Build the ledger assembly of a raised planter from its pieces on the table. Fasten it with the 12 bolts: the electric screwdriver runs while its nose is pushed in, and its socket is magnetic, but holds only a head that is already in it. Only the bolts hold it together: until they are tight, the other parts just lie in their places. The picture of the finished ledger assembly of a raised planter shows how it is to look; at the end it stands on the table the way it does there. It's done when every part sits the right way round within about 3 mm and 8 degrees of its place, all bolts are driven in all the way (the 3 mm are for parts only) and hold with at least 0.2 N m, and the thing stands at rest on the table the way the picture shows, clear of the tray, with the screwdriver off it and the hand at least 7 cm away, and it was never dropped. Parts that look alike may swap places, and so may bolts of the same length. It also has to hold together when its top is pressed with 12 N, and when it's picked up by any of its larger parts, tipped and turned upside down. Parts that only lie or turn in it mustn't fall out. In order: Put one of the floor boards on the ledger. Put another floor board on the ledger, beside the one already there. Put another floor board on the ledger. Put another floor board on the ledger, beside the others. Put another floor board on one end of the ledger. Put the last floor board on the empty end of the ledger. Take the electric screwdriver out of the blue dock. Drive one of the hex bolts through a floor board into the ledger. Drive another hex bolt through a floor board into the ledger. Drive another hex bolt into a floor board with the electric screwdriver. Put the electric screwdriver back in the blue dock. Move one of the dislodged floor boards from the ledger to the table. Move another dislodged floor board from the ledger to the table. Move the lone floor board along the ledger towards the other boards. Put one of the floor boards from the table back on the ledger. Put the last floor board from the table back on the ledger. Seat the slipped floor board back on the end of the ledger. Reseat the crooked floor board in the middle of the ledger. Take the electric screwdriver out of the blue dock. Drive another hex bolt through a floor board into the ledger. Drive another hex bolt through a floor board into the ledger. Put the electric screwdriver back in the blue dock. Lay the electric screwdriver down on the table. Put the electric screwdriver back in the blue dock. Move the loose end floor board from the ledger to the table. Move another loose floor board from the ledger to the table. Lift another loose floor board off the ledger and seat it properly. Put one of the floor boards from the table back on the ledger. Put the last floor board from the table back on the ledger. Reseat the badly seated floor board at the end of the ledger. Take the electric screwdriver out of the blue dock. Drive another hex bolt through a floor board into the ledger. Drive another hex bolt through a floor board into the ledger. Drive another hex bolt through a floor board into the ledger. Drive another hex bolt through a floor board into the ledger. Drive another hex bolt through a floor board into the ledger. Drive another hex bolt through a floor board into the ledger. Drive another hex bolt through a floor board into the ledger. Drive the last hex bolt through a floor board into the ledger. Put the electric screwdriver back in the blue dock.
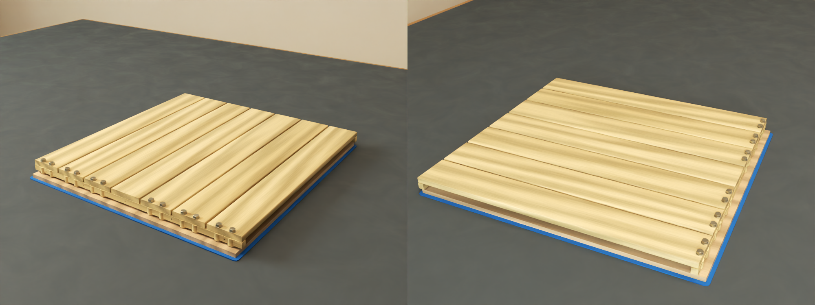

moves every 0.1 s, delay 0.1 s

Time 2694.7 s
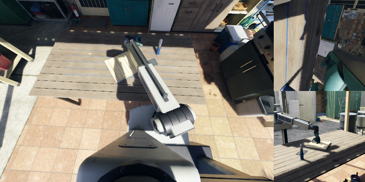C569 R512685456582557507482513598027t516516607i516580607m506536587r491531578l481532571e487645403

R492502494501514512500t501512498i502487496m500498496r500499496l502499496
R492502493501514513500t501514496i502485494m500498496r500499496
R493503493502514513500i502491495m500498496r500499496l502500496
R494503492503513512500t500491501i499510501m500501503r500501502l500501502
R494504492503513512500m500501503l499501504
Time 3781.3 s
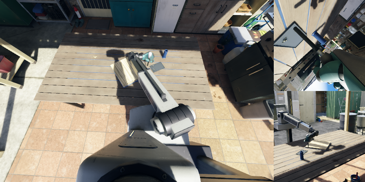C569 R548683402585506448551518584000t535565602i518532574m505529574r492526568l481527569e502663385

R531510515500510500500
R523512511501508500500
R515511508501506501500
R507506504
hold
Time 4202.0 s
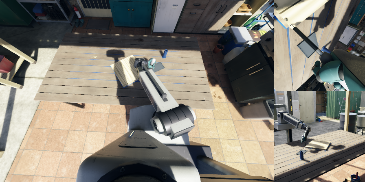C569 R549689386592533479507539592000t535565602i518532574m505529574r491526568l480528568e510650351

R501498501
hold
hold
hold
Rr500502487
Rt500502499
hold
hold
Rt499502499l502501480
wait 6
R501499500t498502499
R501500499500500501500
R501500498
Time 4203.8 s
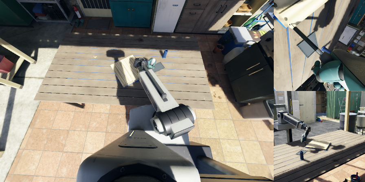C569 R549689386592533479507538592000t536565602i518532574m505529574r492526568l480528568e510650350

R501500499
R501501500
hold
R501501501
R502501501
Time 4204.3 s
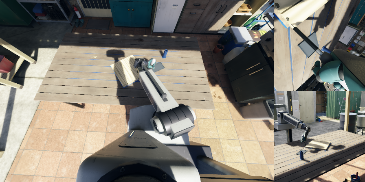C569 R549689386592533479507538592000t535565602i518532574m505529574r492526568l480528568e510650350

hold
R502501501l502501481
R502501501
R502501501
R500499500501500498500
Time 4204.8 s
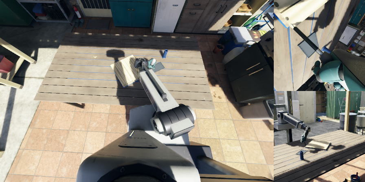C569 R550690386592533479507538592000t535565602i518532574m505529574r492526568l480528568e511650350

R494494497504500492500
R488491494507500487500
R484491493508500486500
R484492492507500486500
R486493493506500487500
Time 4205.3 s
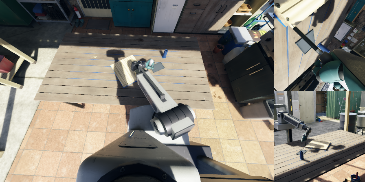C569 R544686383597518482513527595000t535565602i518532574m505529574r492526568l480528568e502657345

R489495495505500490500
R494498498502500494500
R499500500
hold
R500500500r500501487
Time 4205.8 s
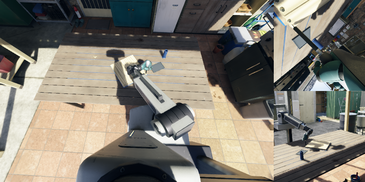C569 R540684381598506483516519597000t535565602i518532574m505529574r492526568l480528568e497661344

R500500500500500501500
R501500501
Rt499503499
hold
hold
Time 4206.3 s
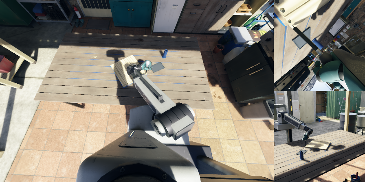C569 R540684381598506483516519597000t535566601i518532574m505529574r492526568l480528568e497661344

hold
hold
hold
hold
Rt499502498
hold
hold
hold
Rt498502499
hold
hold
hold
Rt499502499
hold
hold
hold
hold
hold
Rr499502487
Rl501501481
hold
hold
Rt499501499l502501481
hold
hold
hold
hold
Rt499502500
Rr500502487
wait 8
Rt499502498
hold
hold
R501501500
hold
R501501500
R500502501l502501481
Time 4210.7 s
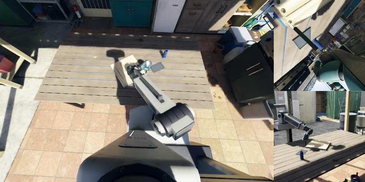C569 R540684381598506483516519597000t535565601i518532574m505529574r492526568l480528568e497661344

R500502501
R501502500
R502502500r500501487
R502503500
R502503501t498502500
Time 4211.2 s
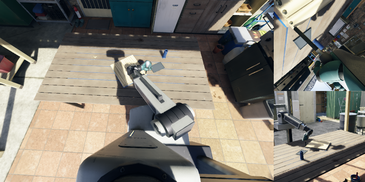C569 R540685381598507482516519597000t535565601i518532574m505529574r492526568l480527568e497662344

R501503501
hold
R501502500t499502499
R502502501
R501503501
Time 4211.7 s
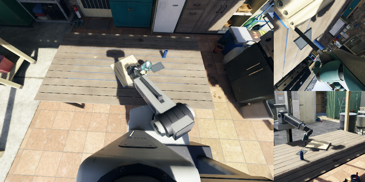C569 R540686381598508482516519597000t535565602i518532574m505529574r492526568l480527568e498662344

R501502501
hold
R501502501
hold
R501502501
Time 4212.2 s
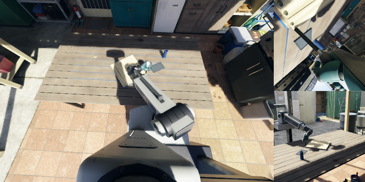C569 R540686381598508482516519597000t535565602i518532574m505529574r492526568l480527568e498662344

hold
R501502501
hold
R501502501t499502498
R501503501r500502487
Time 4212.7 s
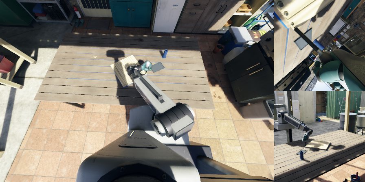C569 R540686381598508482516519597000t535565602i518532574m505529574r492526568l480527568e498662344

hold
hold
hold
hold
Rt499502500
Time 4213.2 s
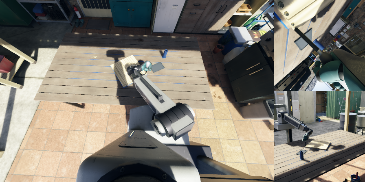C569 R540686381598508482516519597000t535566601i518532574m505529574r492526568l480527568e498662344

hold
hold
R501502501
hold
hold
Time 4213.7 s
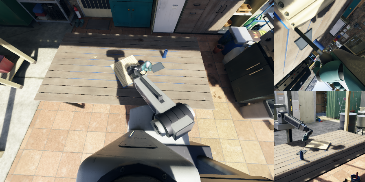C569 R540687381598508482516519597000t535565602i518532574m505529574r492526568l480527568e498662344

R501503501
hold
hold
hold
hold
